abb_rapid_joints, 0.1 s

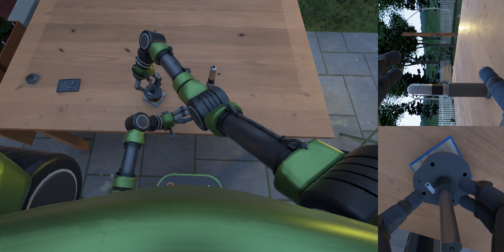R joints -35 47 43 38 -90 94, 562 201 94, -2 -5 -100, 53 -85 3, 43, tips 0 -31 145, 12 30 147, -12 30 147. L joints -5 -19 112 46 -70 -76, 414 -8 131, 33 -95 1, 8 2 -100, 95, tips 0 57 146, 12 -55 147, -12 -55 147. Torso joints 606. Base. Camera 89 3 825, 36 1 -93, 3 -100 0
T_ROB_R: MoveAbsJ [-35.4,46.8,43.2,38.4,-89.7,94.2], vmax, fine, tool0;
T_ROB_R: g_MoveTo 43.2;
T_ROB_R: Set_thumb [0.0,-30.5,145.4];
T_ROB_R: Set_index [11.5,29.6,146.8];
T_ROB_R: Set_middle [-11.5,29.9,146.8];
T_ROB_L: MoveAbsJ [-4.9,-19.4,112.2,46.0,-70.4,-75.5], vmax, fine, tool0;
T_ROB_L: g_MoveTo 94.7;
T_ROB_L: Set_thumb [0.0,56.5,145.5];
T_ROB_L: Set_index [11.5,-55.2,146.6];
T_ROB_L: Set_middle [-11.5,-55.3,146.8];
Set_torso [605.5];
Set_base [0.0,0.0,0.0];

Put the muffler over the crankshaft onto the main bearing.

T_ROB_R: MoveAbsJ [-35.4,46.4,51.6,38.7,-96.1,99.3], vmax, fine, tool0;
T_ROB_R: g_MoveTo 45.4;
T_ROB_R: Set_thumb [0.0,-31.6,145.4];
T_ROB_R: Set_index [11.5,29.8,146.8];
T_ROB_R: Set_middle [-11.5,30.6,146.9];
T_ROB_L: g_MoveTo 95.3;
T_ROB_L: Set_thumb [0.0,56.6,145.2];
T_ROB_L: Set_index [11.5,-55.6,146.5];
T_ROB_L: Set_middle [-11.5,-55.7,146.7];
Set_base [0.0,-0.1,0.0];
